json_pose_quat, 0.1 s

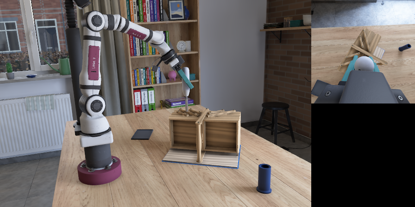R 424 78 309, 54 -10 -84, -17 -99 0, 33. Camera -18 -1036 523, 24 94 -23, 96 -26 -6
{"arm": {"position": [0.424, 0.078, 0.309], "rotation": [0.026, 0.955, -0.083, 0.284], "gripper": 0.033}}

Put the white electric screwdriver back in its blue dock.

{"arm": {"position": [0.432, 0.058, 0.321], "rotation": [0.028, 0.954, -0.091, 0.284], "gripper": 0.001}}
